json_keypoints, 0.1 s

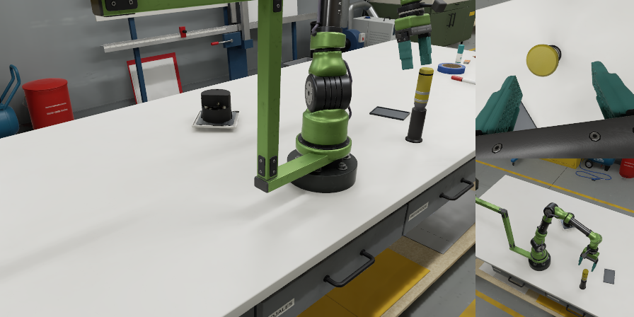R -14 -364 985, -31 4 -95, 5 100 2, 80. Camera -573 751 1269, 69 -58 -44, -65 -76 -2
{"arm": {"points": [22.7, -367.9, 1098.6, -17.0, -413.6, 983.5, -11.7, -313.8, 985.5]}}

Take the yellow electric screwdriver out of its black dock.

{"arm": {"points": [-2.6, -375.0, 1098.8, -38.0, -421.8, 982.9, -27.6, -322.4, 982.6]}}
